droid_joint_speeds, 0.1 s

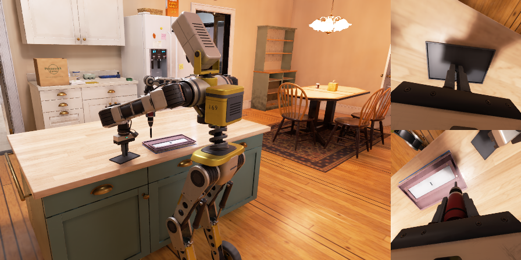R joints 85 16 -82 77 -97 95 -90, 499 -44 211, 0 0 -100, 49 87 0, 35. L joints 66 35 -89 82 -109 75 -132, 475 175 23, 0 0 -100, 4 100 0, 6. Torso joints 427. Base. Camera -730 1027 620, 60 -74 -30, -77 -63 2

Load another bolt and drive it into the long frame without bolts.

[0.00, 0.00, 0.00, 0.00, 0.00, 0.00, 0.00, 1.00, -0.05, 0.01, -0.01, -0.02, -0.03, -0.06, 0.06, 0.94, 0.000, 0.000, 0.000, 0.00]
